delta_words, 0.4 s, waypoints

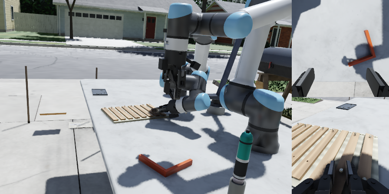R 88 406 1244, -69 39 61, 67 2 74, 19. L 107 213 860, 0 100 0, 31 0 -95, 85. Camera 443, 2 26 96, 100 -7 0

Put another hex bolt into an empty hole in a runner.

R left 2 up 20 away 3 L right 0 open 1
